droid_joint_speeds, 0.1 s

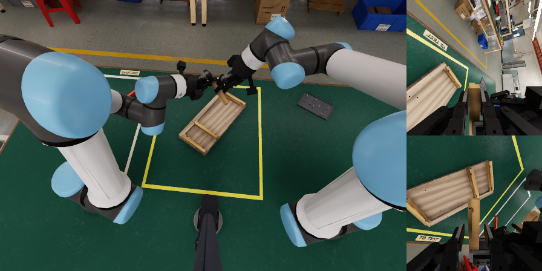R joints 19 5 114 124 59 162, 447 -9 204, -10 52 -85, -60 65 47, 36. L joints 17 12 140 210 62 59, 470 37 208, 59 -66 -46, 9 -51 85, 18. Camera -96 7 845, 47 5 -88, 11 -99 0

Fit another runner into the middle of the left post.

[0.01, 0.01, -0.01, -0.01, 0.01, 0.00, 0.89, 0.00, 0.00, 0.00, 0.00, 0.00, 0.00, 0.89]
